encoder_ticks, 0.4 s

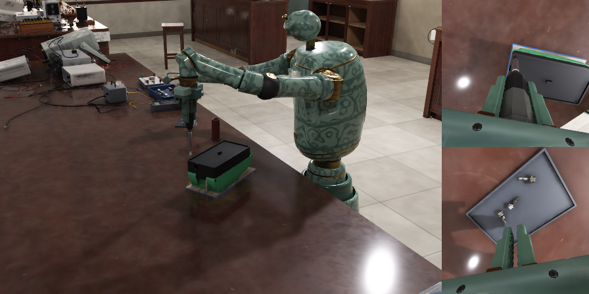R joints 76 34 -50 55 98 -117 89, 637 -363 46, 0 0 -100, -60 -80 0, 7. L joints 111 35 -73 46 135 -142 26, 643 378 284, 1 0 -100, -64 -77 -1, 29. Torso joints 231. Base. Camera 665 2050 843, -7 -92 -37, -100 8 -1
2913,2436,1475,2676,3164,713,3055,7,3316,2443,1216,2566,3581,432,2340,29,231,0,0,2048

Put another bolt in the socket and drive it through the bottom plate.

2913,2436,1475,2676,3164,713,3055,9,3264,2542,1226,2807,3510,522,2401,19,231,0,0,2048
